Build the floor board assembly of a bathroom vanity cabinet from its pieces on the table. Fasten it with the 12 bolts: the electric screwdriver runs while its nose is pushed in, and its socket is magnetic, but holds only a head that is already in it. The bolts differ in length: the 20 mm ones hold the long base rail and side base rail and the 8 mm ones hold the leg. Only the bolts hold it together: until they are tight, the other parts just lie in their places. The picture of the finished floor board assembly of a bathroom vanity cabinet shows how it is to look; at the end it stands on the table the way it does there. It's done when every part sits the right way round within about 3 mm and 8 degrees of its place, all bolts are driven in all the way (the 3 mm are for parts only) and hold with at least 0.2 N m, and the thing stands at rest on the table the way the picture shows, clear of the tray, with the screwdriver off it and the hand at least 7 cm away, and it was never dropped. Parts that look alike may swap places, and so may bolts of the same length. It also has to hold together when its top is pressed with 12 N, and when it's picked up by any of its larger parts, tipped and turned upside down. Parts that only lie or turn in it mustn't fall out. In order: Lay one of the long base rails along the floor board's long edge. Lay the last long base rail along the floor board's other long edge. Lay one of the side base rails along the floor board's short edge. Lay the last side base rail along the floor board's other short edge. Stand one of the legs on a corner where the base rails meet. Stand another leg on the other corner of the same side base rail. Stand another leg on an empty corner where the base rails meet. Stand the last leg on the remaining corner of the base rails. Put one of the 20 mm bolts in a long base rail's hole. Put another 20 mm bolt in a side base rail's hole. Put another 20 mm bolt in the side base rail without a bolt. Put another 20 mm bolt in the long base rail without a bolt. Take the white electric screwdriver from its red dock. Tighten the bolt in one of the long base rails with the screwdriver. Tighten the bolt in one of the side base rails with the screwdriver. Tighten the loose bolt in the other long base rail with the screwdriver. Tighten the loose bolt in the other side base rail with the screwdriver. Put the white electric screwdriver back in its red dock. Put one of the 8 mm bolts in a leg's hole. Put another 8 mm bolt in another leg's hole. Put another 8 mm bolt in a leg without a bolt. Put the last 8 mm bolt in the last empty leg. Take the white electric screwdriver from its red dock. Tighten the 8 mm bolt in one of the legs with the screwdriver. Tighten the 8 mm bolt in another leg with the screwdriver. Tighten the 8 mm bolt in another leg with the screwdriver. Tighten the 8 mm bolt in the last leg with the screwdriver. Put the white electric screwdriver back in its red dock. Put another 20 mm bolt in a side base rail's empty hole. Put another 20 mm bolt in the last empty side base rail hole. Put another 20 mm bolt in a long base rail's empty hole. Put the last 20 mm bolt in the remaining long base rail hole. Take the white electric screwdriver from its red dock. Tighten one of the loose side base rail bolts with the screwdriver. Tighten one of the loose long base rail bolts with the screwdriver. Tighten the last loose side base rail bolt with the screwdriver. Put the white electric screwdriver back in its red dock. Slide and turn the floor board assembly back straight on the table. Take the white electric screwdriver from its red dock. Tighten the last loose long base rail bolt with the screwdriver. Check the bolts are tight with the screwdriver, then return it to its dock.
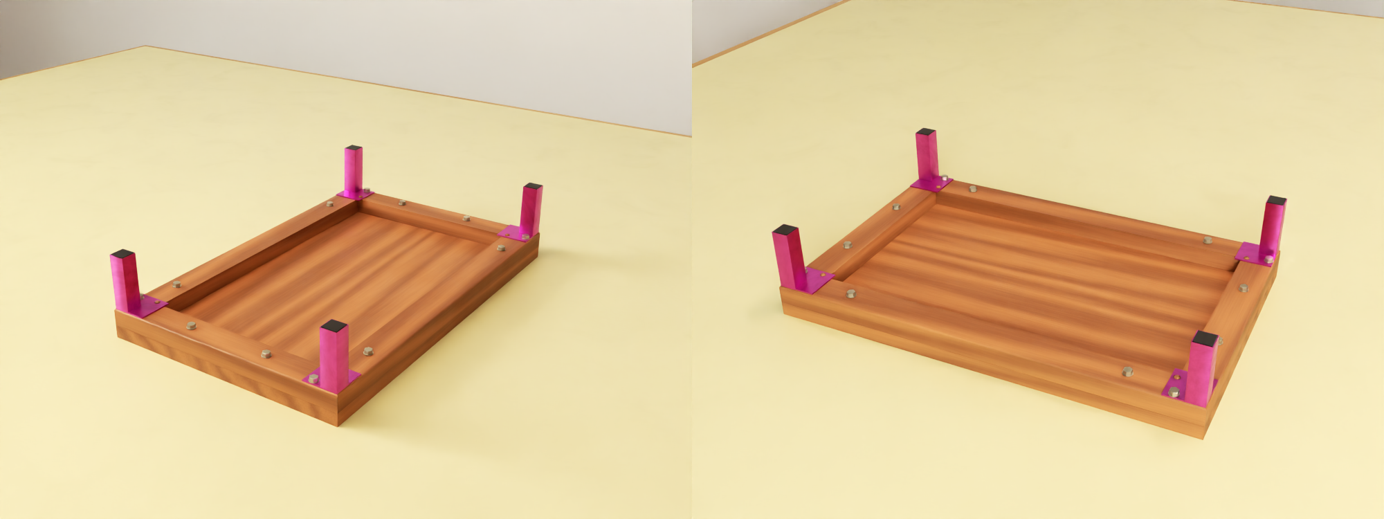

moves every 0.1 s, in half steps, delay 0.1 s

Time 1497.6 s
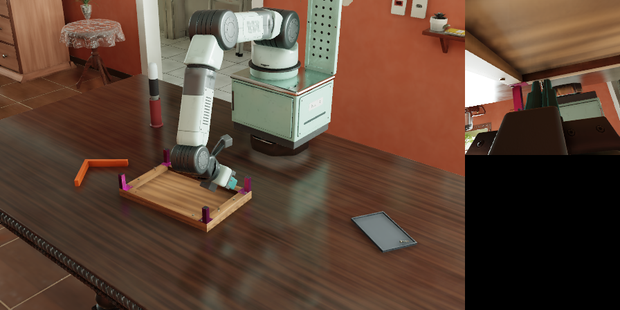C528 R498705583543566562419497558006e487600592

hold
R500502500
R500502500
R500504500
hold
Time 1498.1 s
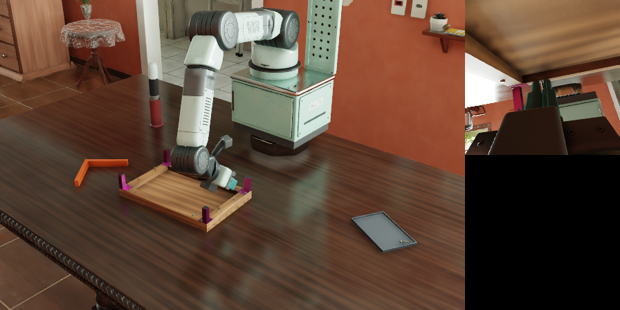C528 R498706583543566562419497558006e487601592

hold
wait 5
R500502500
hold
R500502500
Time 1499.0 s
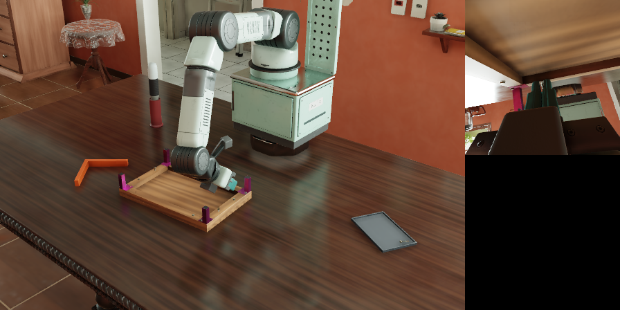C528 R498706583543566562419497558006e487601592

R500502500
hold
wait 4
R500500500500500500505
hold
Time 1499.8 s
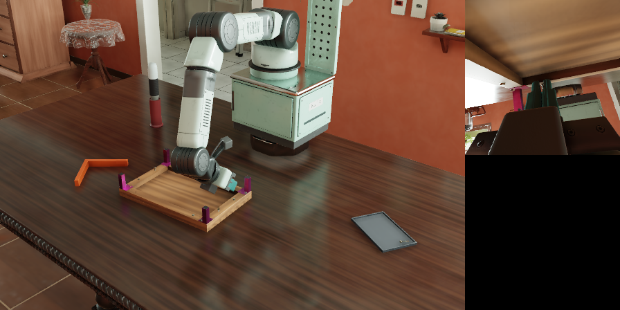C528 R498707583543566562419497558006e487602592

hold
hold
hold
hold
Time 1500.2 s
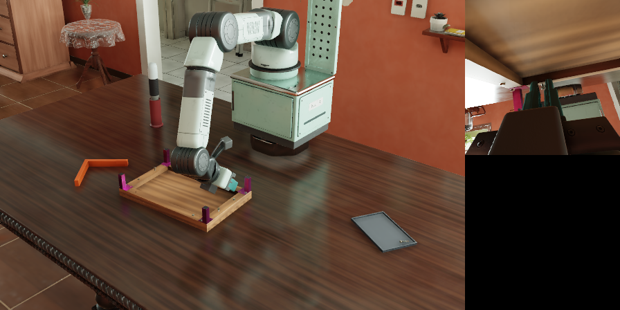C528 R498707583543566562419497558011e487602592

hold
hold
hold
hold
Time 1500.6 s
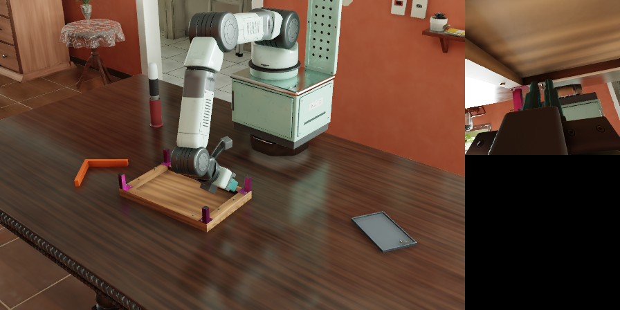C528 R498707583543566562419497558011e487602592

hold
hold
hold
hold
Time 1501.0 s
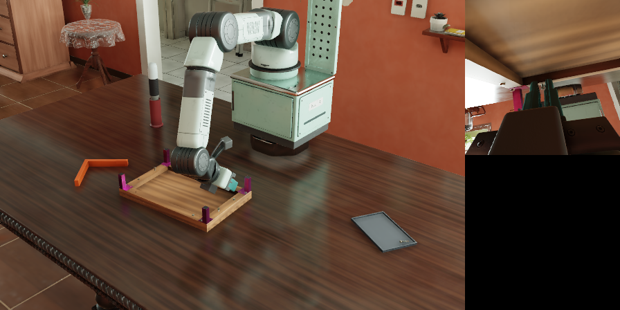C528 R498707583543566562419497558011e487602592

hold
hold
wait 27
R500498500
R500494500
